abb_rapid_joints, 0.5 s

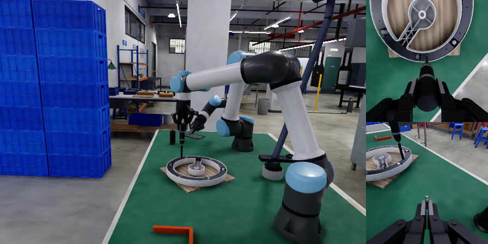R joints -62 -11 147 93 40 41, 414 -406 116, 47 75 -46, 84 -54 -3, 2. L joints 40 24 79 103 90 -20, 477 -102 223, 1 0 -100, 86 51 1, 29. Camera 462 1150 542, 1 -97 -23, -100 -2 3
T_ROB_R: MoveAbsJ [-61.9,-10.6,147.5,92.5,39.5,40.6], vmax, fine, tool0;
T_ROB_R: g_MoveTo 1.9;
T_ROB_L: MoveAbsJ [40.0,24.1,78.9,102.9,90.5,-19.6], vmax, fine, tool0;
T_ROB_L: g_MoveTo 29.3;

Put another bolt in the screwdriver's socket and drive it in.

T_ROB_R: MoveAbsJ [-53.1,1.1,148.7,72.7,23.3,12.2], vmax, fine, tool0;
T_ROB_R: g_MoveTo 0.0;
T_ROB_L: MoveAbsJ [39.9,24.1,79.6,103.9,90.1,-19.8], vmax, fine, tool0;
T_ROB_L: g_MoveTo 0.1;
